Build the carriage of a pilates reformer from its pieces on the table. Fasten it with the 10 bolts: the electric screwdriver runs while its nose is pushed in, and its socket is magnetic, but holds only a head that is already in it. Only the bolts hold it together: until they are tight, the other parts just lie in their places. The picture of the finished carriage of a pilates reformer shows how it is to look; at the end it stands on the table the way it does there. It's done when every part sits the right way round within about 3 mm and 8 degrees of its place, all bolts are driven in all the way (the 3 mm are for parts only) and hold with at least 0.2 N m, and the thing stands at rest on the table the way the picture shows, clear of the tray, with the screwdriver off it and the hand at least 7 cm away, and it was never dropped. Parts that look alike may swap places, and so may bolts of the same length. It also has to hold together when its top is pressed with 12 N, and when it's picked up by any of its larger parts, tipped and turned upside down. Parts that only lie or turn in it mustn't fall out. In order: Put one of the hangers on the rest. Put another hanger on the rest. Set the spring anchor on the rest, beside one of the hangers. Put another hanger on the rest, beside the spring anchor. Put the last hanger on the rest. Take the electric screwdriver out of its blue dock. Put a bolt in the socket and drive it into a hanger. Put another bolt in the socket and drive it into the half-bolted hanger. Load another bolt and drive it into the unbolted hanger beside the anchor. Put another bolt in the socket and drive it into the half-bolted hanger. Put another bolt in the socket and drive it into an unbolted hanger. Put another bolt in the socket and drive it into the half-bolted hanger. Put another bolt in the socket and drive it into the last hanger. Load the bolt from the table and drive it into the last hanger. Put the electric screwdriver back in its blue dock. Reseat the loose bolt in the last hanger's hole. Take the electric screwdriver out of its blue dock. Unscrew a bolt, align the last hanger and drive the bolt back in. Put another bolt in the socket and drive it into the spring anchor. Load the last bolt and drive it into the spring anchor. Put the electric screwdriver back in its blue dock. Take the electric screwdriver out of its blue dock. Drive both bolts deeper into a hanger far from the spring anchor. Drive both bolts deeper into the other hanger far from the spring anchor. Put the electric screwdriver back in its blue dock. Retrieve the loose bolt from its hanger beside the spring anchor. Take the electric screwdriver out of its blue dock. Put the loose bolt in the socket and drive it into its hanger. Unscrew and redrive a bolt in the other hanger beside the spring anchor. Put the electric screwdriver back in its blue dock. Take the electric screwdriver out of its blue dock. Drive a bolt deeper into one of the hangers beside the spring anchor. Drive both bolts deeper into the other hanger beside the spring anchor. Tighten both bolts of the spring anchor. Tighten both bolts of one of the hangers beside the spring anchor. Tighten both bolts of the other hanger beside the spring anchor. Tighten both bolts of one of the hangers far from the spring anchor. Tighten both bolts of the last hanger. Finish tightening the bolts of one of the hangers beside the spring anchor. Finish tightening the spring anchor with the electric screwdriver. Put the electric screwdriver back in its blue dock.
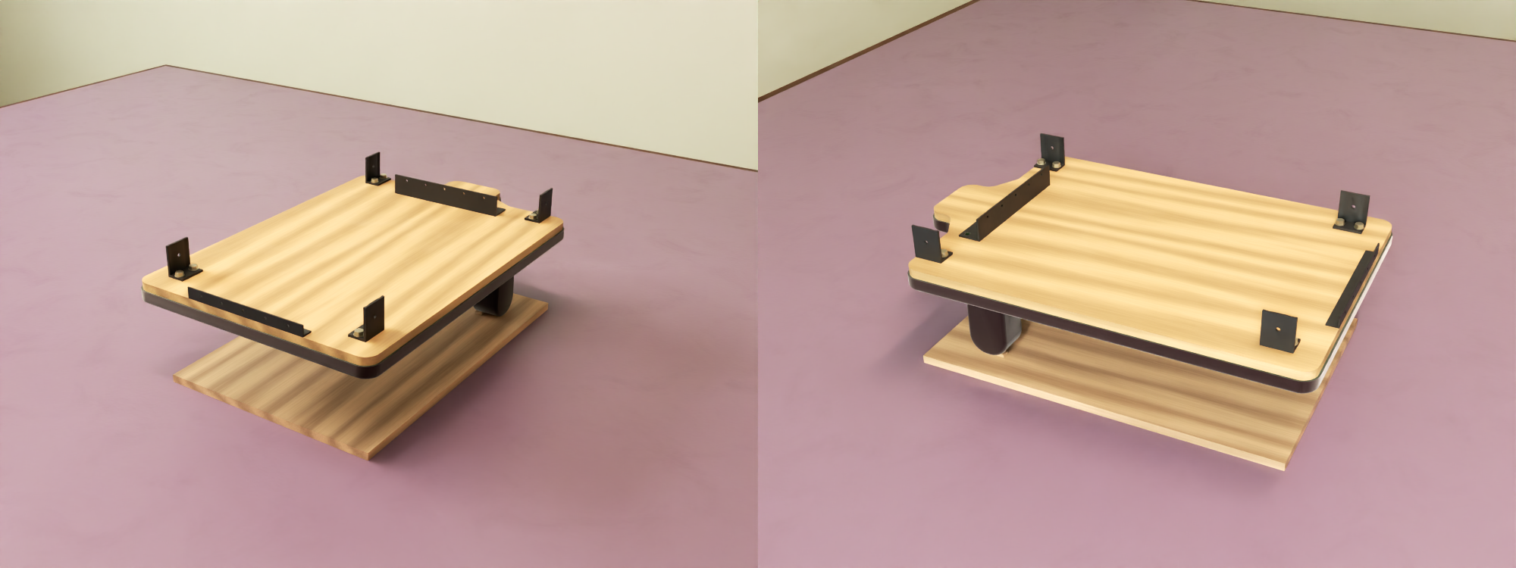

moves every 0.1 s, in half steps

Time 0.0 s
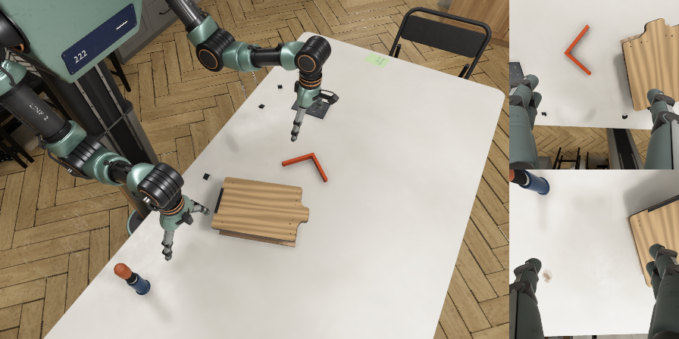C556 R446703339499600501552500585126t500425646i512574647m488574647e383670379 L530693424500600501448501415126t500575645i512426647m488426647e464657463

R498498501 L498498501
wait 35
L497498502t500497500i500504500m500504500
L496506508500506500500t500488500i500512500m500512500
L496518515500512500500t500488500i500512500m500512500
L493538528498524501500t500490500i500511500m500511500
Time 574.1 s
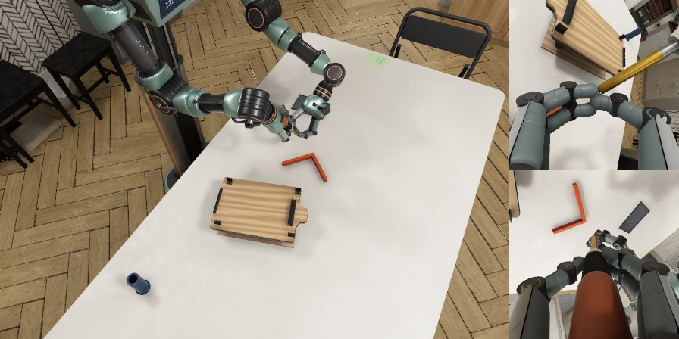C556 R516700423538583541483463591019t500482645i512516646m488518646e428675439 L526725435445556438424435508000t500504628i512496630m488496629e499662518

R498498504530568530500
R496498505532576533500 Lt500499499i500503499m500501500
R498498504533580535500
R498500504533580535500
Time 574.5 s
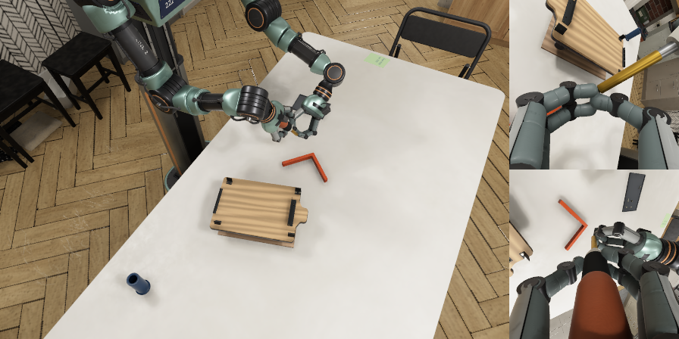C556 R515700423539584539538447576019t500482645i512516646m488518646e427676440 L526725435445556438424436508000t500504629i512495631m488496630e499662518

R499498506532576533500
R499498506527566530500 Lt500498499
R499498506506516505500
R500498503484462482500
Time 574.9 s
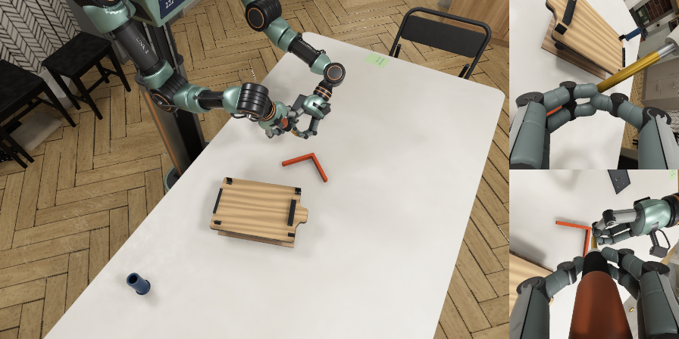C556 R515700424539584537571447547019t500481645i512516646m488518646e428676442 L526725435445556438424435508000t500504629i512495631m488496630e499662518

R498498501472430469500 Li500504498
R497498500471428467500 Lm500502499
R497496500481452477500
R497494500493480490500
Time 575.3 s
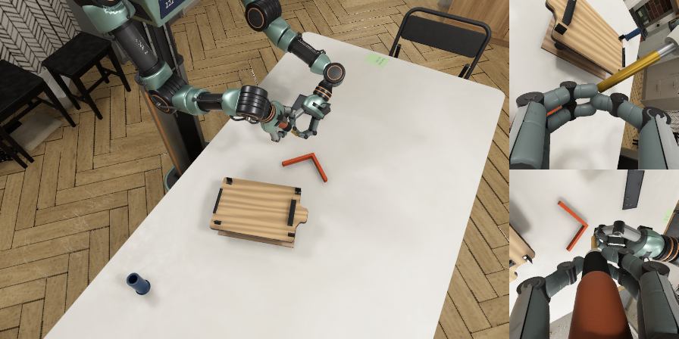C556 R515700423539583539533448579019t500482645i512516646m488518646e427676440 L525725435445556438424435508000t500504629i512496631m488496630e499662518

R498492501
R498492501
hold
hold
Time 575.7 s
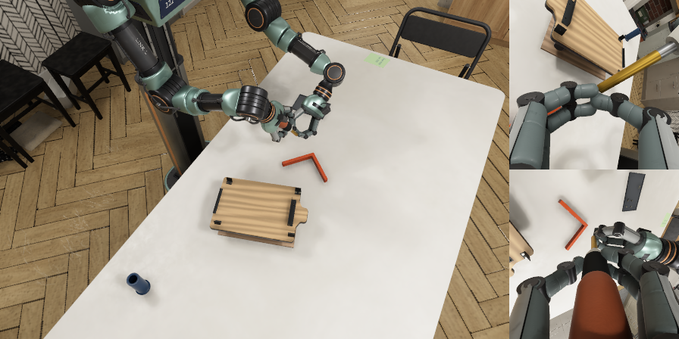C556 R515699423539583539531448580019t500481645i512516646m488518646e427676440 L525725435445556438424436508000t500505629i512496631m488496630e499662518

hold
hold
hold
hold
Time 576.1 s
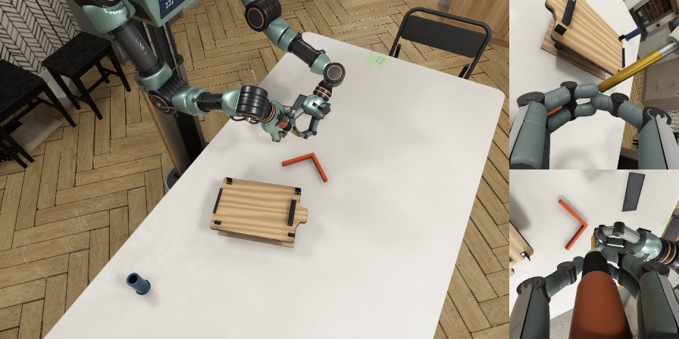C556 R515699423539583539531448580019t500481645i512516646m488518646e427676440 L525725435445556438424436508000t500505629i512496631m488496630e499662518

hold
hold
hold
hold
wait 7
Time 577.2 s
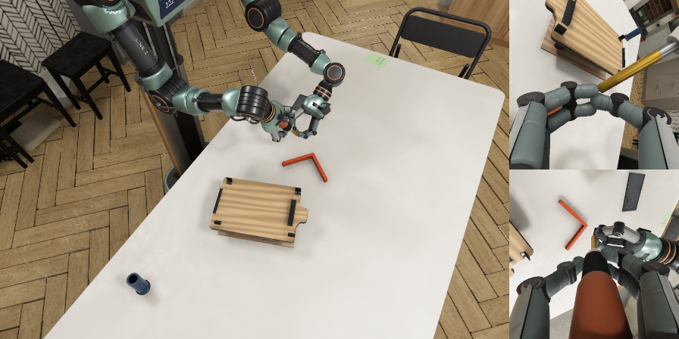C556 R515699423539583539531448580019t500481645i512516646m488518646e427676440 L525725435445556438424436508000t500505629i512496631m488496630e499662518

hold
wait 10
Lt500500499i500500499m500499500
L497500500t500505500i500495500m500495500
Ri500476489 Lt500509501i500491500m500491501
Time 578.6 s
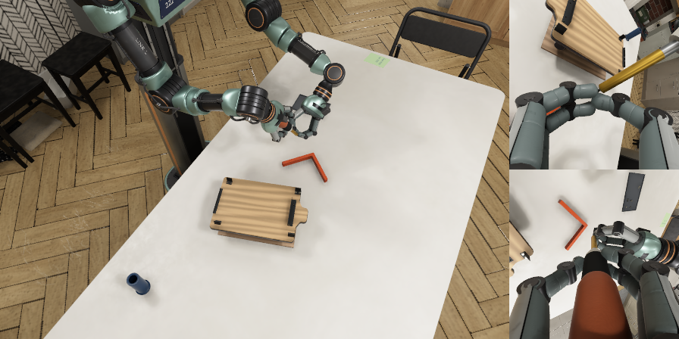C556 R515699423539583539531448580019t500481645i512516646m488518646e427676440 L525725435445556438424435508000t500507629i512494630m488494630e499662518

Lt500509501i500490501
Lt500508501
Lt500505500i500497500
Lt500501500
R496496501 L498498504t500499500
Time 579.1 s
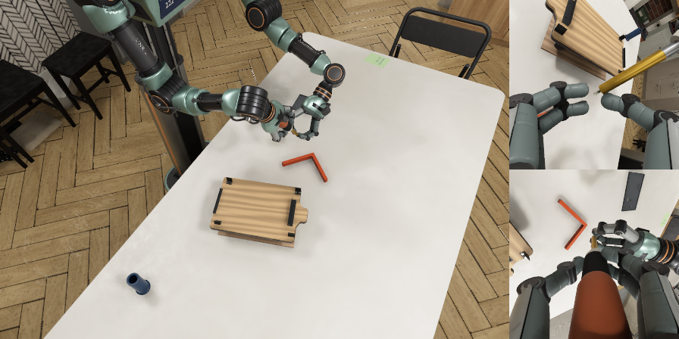C556 R515699423539583539531448580019t500482645i512516646m488518646e427676439 L525725435445556438424436508013t500516630i512486631m488487631e500662518

R493494498 L502502509498502494500
R489492496498500501500 L507512517497506485500
R477494489494498502500 L518526531494514472500
R463500483489494506500 L527538547493522460500
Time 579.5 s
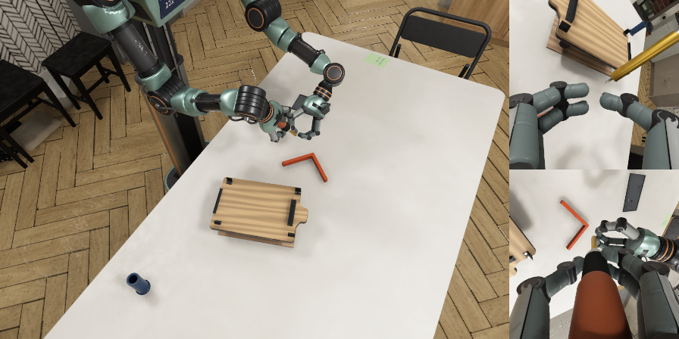C556 R513698422539584538530449581019t500482645i512516646m488518646e426676439 L527728437448560439419444514011t500515630i512486631m488487631e499663519

R445514476484492509500 L536550563492532449500
R433524470481488511500 L539558573492538442500
R419534465476486515500 L542558581494542438500
R414536464475484516500 L539556583496544438500
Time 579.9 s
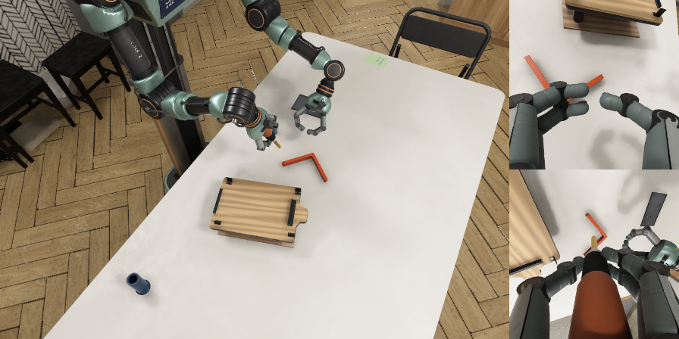C556 R500704415529591529527463589019t500482645i512516646m488518646e418678436 L536740452460575447410479538011t500515630i512486631m488487631e498666525

R408534466475484516500 L542552583499550441500
R406530467476482518500 L542550583501552444500
R403528467477482519500 L545544588504556445500
R409524468477482519500 L541538589507558445500
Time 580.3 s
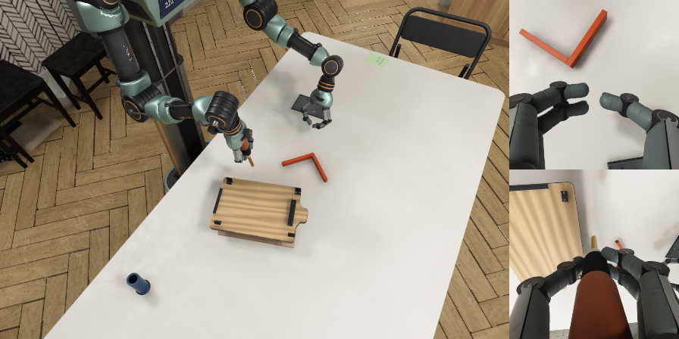C556 R481711408514598516519481596019t500482645i512516646m488518646e406679435 L545751469476588459428513569011t500515630i512486631m488487631e497670532

R424518474480484517500 L542530591509560448500
R443514483485486513500 L539528590513564450500
R464512492492492509500 L542524593517568453500
R482508496496496505500 L541520592520568456500
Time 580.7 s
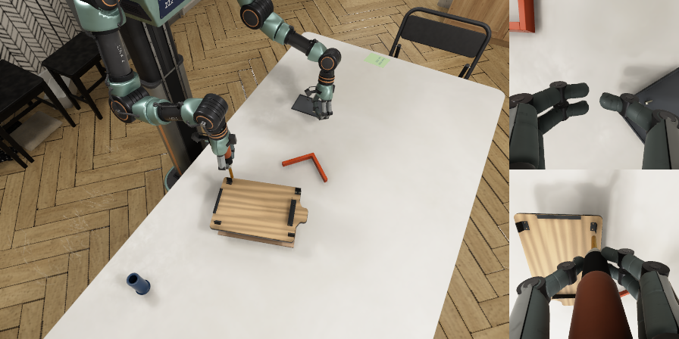C556 R468715403504600506511493599019t500482645i512516646m488518646e397679435 L554757488493596473472524593011t500515630i512486631m488487631e493673540

L541514589520564460500
L536508575521556467500
R498498501 L525502554517542475500
L516500538513530483500
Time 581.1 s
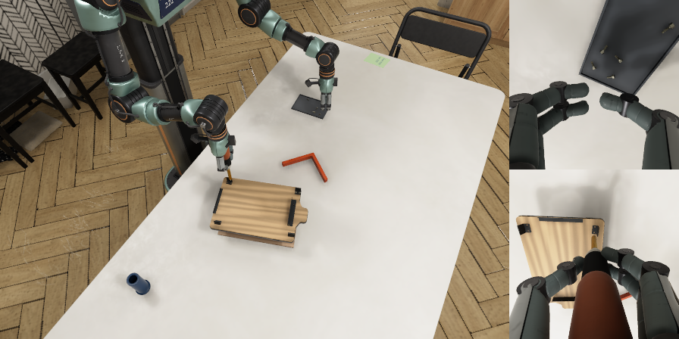C556 R468716403503600506511494599019t500482645i512516646m488518646e397679434 L562760504509599486516512598011t500515630i512486631m488487631e491675546

L505498521
hold
L498498501500500500500
hold
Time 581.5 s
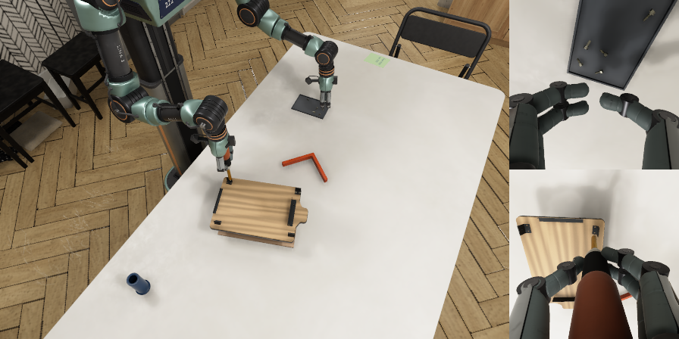C556 R467716403503600506511494599019t500482645i512516646m488518646e397679434 L563760506511599488523509597011t500515630i512486631m488487631e490676547

hold
hold
hold
hold
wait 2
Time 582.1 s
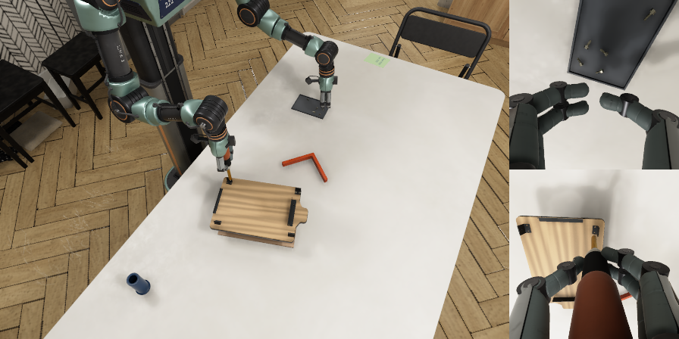C556 R467716403503600506511494599019t500482645i512516646m488518646e397679434 L563760506511599488523509597011t500515630i512486631m488487631e490676547

hold
hold
hold
hold
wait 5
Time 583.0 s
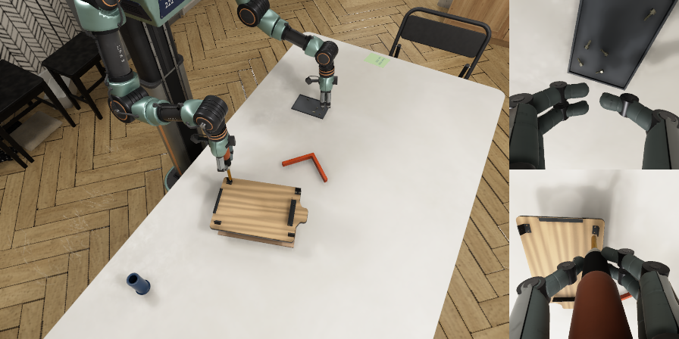C556 R467716403503600506511494599019t500482645i512516646m488518646e397679434 L563760506511599488523509597011t500515630i512486631m488487631e490676547

hold
hold
hold
hold
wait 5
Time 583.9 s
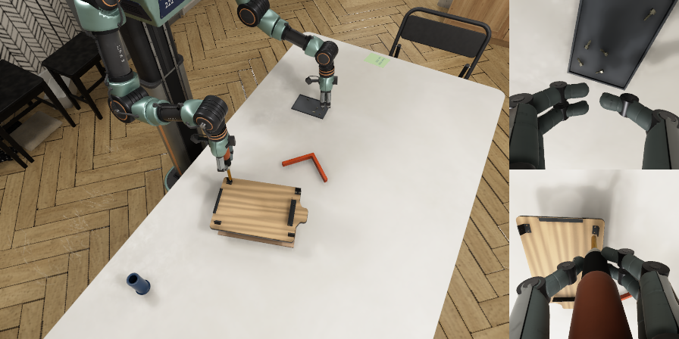C556 R467716403503600506511494599019t500482645i512516646m488518646e397679434 L563760506511599488523509597011t500515630i512486631m488487631e490676547

hold
hold
hold
hold
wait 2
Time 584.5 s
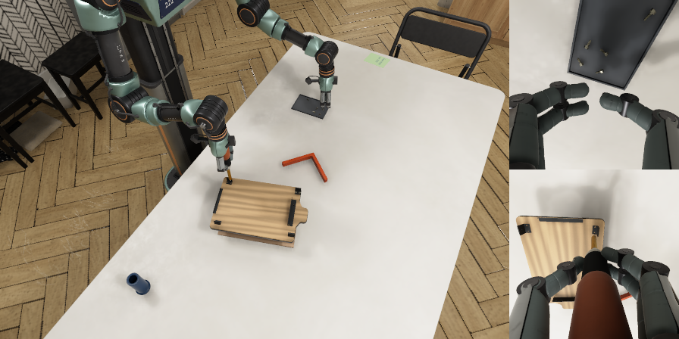C556 R467716403503600506511494599019t500482645i512516646m488518646e397679434 L563760506511599488523509597011t500515630i512486631m488487631e490676547

hold
hold
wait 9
R497498502
R495504506
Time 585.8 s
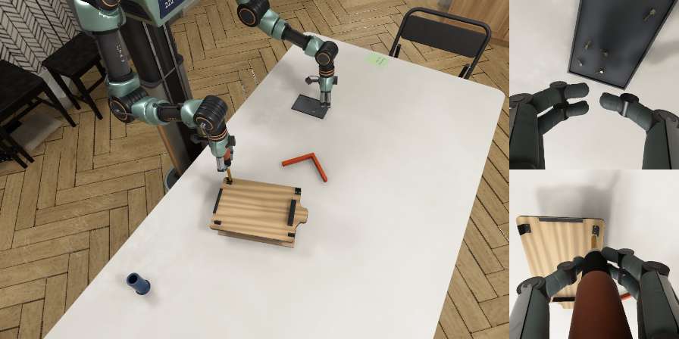C556 R467716403503600506511494599019t500482645i512516646m488518646e397679435 L563760506511599488523509597011t500515630i512486631m488487631e490676547

R495510506
R495516504
R496514501
R497510502
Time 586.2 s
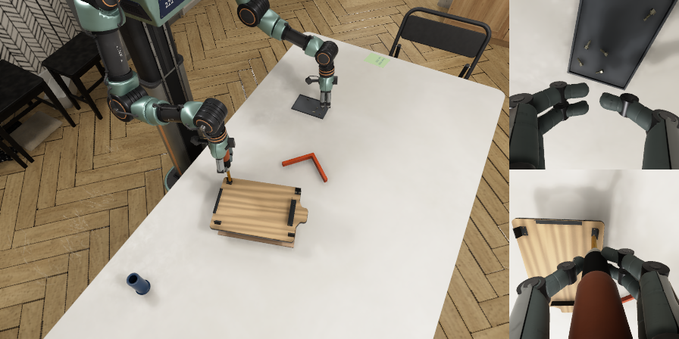C556 R467719403503600506511494599019t500482645i512516646m488518646e396679436 L563760506511599488523509597011t500515630i512486631m488487631e490676547

R498506501
hold
hold
hold
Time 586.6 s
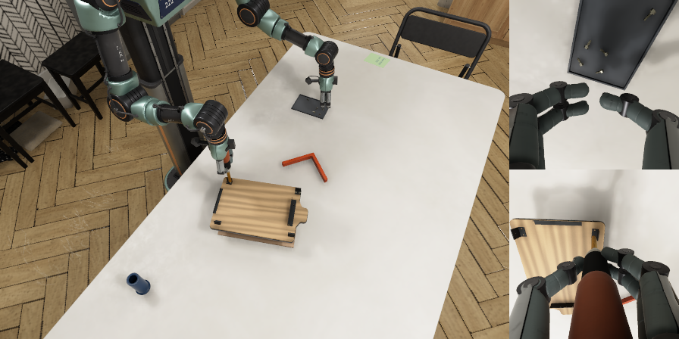C556 R467720403503600506511494599019t500482645i512516646m488518646e396680436 L563760506511599488523509597011t500515630i512486631m488487631e490676547

hold
R498496501
hold
hold
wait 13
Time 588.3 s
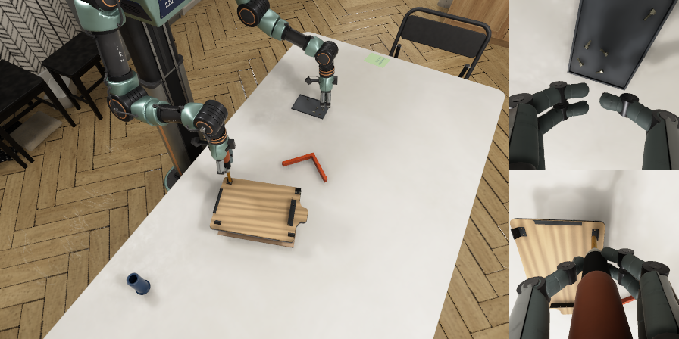C556 R467720403503600506511494599019t500482645i512516646m488518646e396680436 L563760506511599488523509597011t500515630i512486631m488487631e490676547

hold
hold
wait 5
R500500503
R501502504
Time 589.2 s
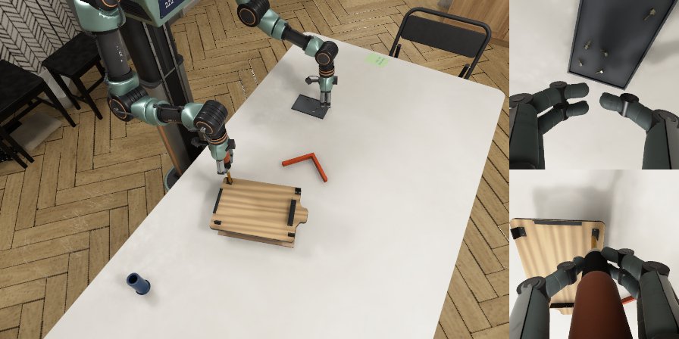C556 R467721404503600506511494599019t500482645i512516646m488518646e396680436 L563760506511599488523509597011t500515630i512486631m488487631e490676547

R501502504
R500500503
R498500501
R498500501
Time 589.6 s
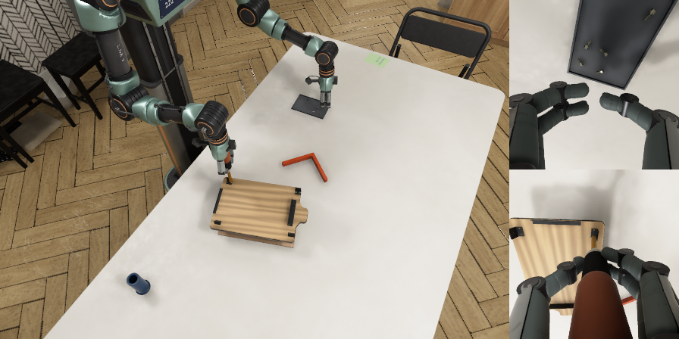C556 R467722404503600506511494599019t500482645i512516646m488518646e396680437 L563760506511599488523509597011t500515630i512486631m488487631e490676547

hold
R498498504
hold
R497498502
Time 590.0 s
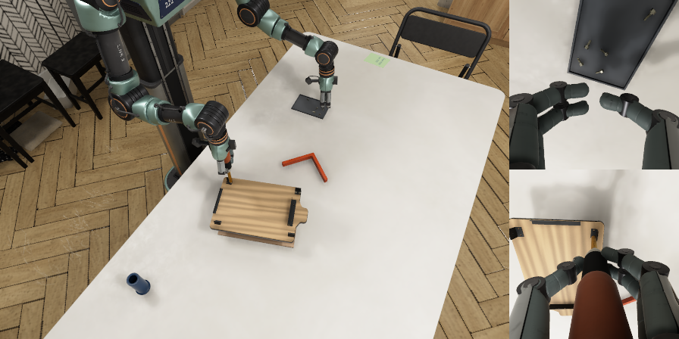C556 R467722404503600506511494599019t500482645i512516646m488518646e396680438 L563760506511599488523509597011t500515630i512486631m488487631e490676547

R498498501
R498500501
hold
R500500503
hold
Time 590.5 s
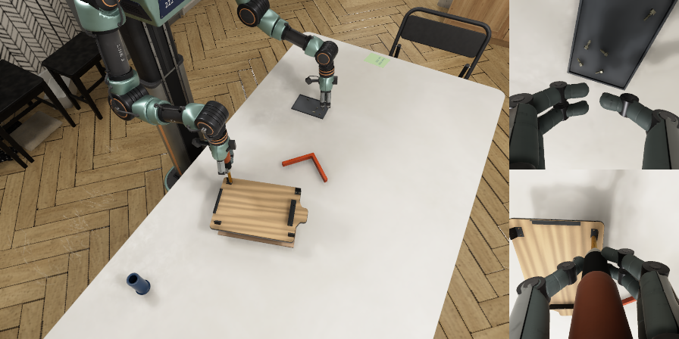C556 R467722404503600506511494599019t500482645i512516646m488518646e396680438 L563760506511599488523509597011t500515630i512486631m488487631e490676547

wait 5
R498498501
hold
R500498500
hold
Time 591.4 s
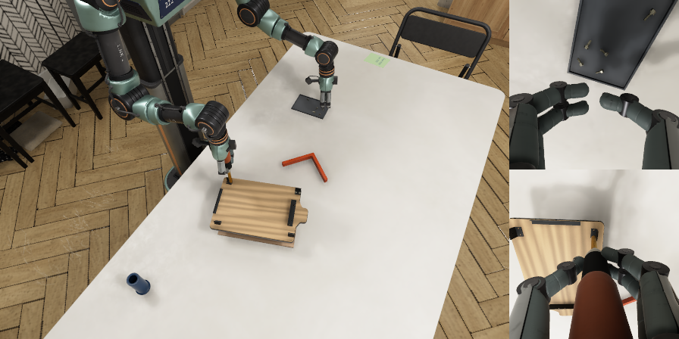C556 R467722404503600506511494599019t500482645i512516646m488518646e397680438 L563760506511599488523509597011t500515630i512486631m488487631e490676547

R503500500
hold
R501500502
R500502503
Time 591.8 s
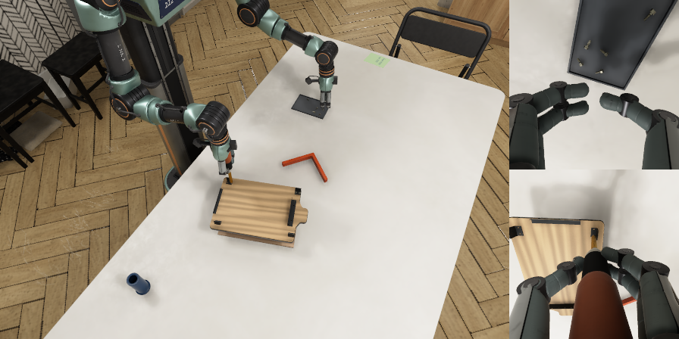C556 R468722404503600506511494599019t500482645i512516646m488518646e397680438 L563760506511599488523509597011t500515630i512486631m488487631e490676547

hold
hold
hold
hold
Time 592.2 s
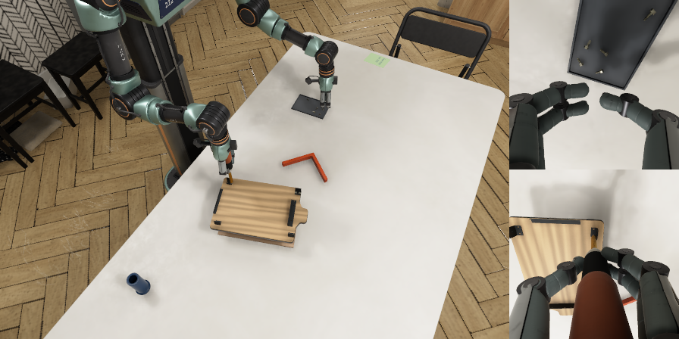C556 R468723404503600506511494599019t500482645i512516646m488518646e397680438 L563760506511599488523509597011t500515630i512486631m488487631e490676547

hold
R498496501
R498492501
R498490501
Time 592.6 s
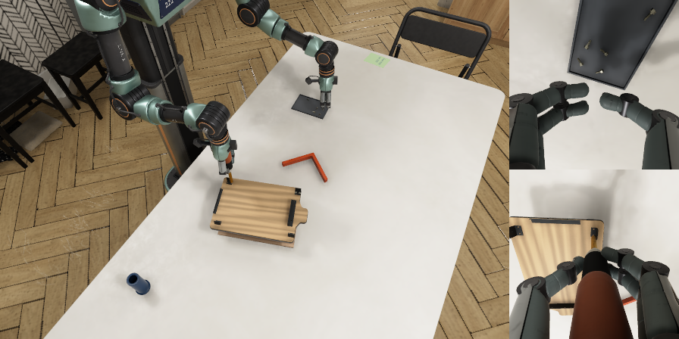C556 R468722404503600506511494599019t500482645i512516646m488518646e397680438 L563760506511599488523509597011t500515630i512486631m488487631e490676547

R498488501
R498486501
R498482501
R498476501
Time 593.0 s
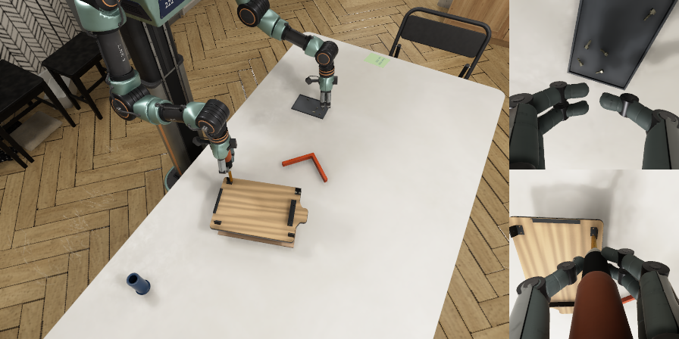C556 R468720404503600506511494599019t500482645i512516646m488518646e397680437 L563760506511599488523509597011t500515630i512486631m488487631e490676547

R498474501
R498478501
hold
hold
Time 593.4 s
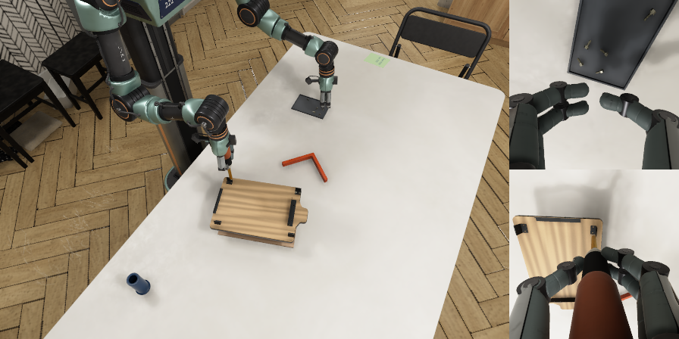C556 R468717404503600506511494599019t500482645i512516646m488518646e398680436 L563760506511599488523509597011t500515630i512486631m488487631e490676547

hold
hold
hold
hold
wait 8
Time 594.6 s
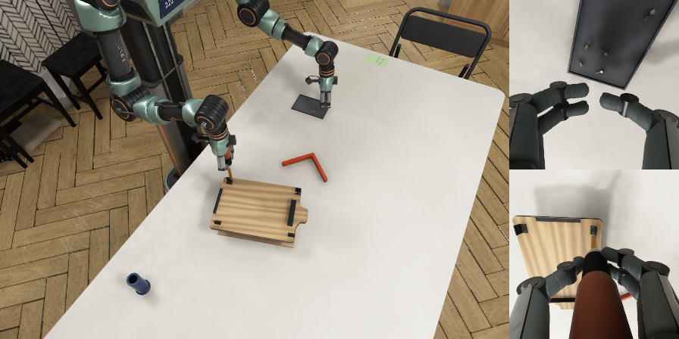C556 R468717404503600506511494599019t500482645i512516646m488518646e398680436 L563760506511599488523509597011t500515630i512486631m488487631e490676547

hold
hold
hold
hold
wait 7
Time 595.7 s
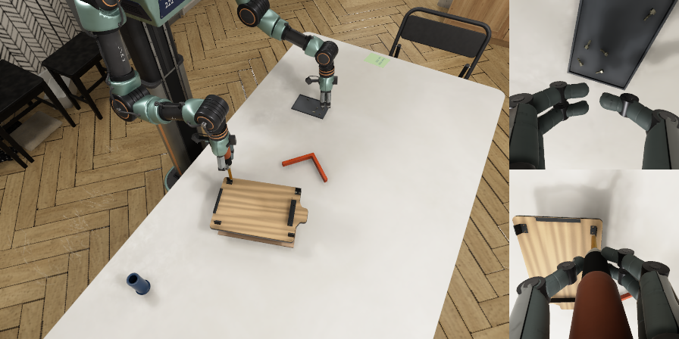C556 R468717404503600506511494599019t500482645i512516646m488518646e398680436 L563760506511599488523509597011t500515630i512486631m488487631e490676547

hold
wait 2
R497498500
R494500499
R493504498
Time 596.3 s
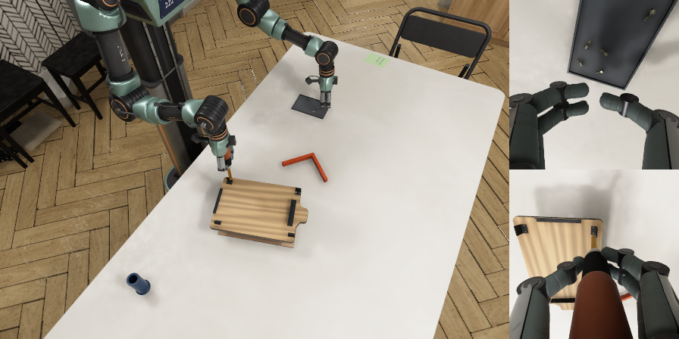C556 R467717404503600506511494599019t500482645i512516646m488518646e397680436 L563760506511599488523509597011t500515630i512486631m488487631e490676547

R494510499
R497512500
R498510501i500477489
R498504501
